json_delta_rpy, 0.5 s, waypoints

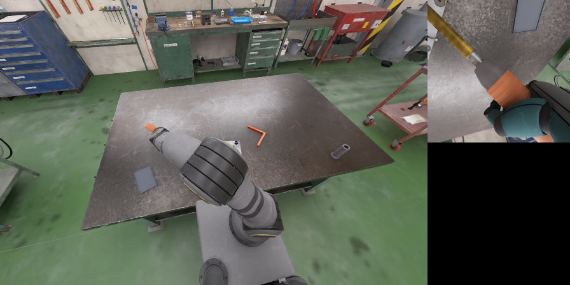R 510 280 1032, 94 -26 -23, 3 72 -69, 0, tips 30 55 86, 16 30 60, 4 29 59. Base. Camera 12 146 1542, 58 -12 -80, -20 -98 0

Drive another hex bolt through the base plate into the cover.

{"arm": {"position": {"x": -21.7, "y": 24.2, "z": -25.4}, "rotation": {"roll": -9.1, "pitch": 8.8, "yaw": 7.1}, "thumb": {"thumb_x": -2.0, "thumb_y": 3.0, "thumb_z": -3.0}, "index": {"index_x": 1.5, "index_y": 8.0, "index_z": -13.9}, "middle": {"middle_x": 1.0, "middle_y": 10.0, "middle_z": -12.0}}, "base": {"forward": 0.0, "left": 0.2, "turn_left": 0.0}}
